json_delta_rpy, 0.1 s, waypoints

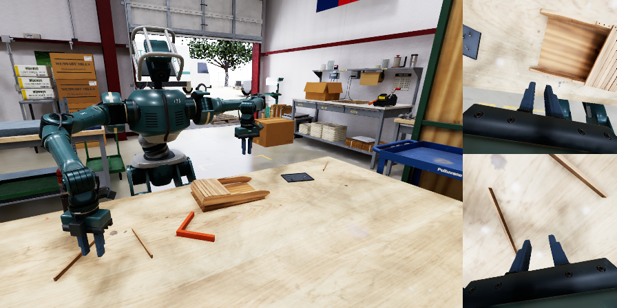R 593 -336 53, 0 0 -100, 57 82 0, 34. L 320 328 172, 0 -1 -100, -7 -100 1, 18. Base. Camera 1266 -270 512, -84 46 -30, 48 88 1

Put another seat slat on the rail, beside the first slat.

{"right": {"position": {"x": -0.2, "y": 0.2, "z": -8.1}, "rotation": {"roll": -0.1, "pitch": -0.2, "yaw": 0.0}}, "left": {"position": {"x": 0.4, "y": -0.5, "z": -0.8}}, "base": {"forward": 0.0, "left": 0.2, "turn_left": 0.0}}
